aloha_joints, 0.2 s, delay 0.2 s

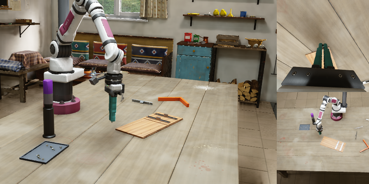R joints 32 36 107 -12 43 -85, 333 -209 829, 0 -1 -100, -68 74 -1, 5. Camera 752 -1339 1242, -26 93 -25, 96 28 4
[0.553, 0.621, 1.871, -0.213, 0.752, -1.476, 0.06]

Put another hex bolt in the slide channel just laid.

[0.366, 0.610, 1.921, -0.185, 0.707, -2.038, 0.00]
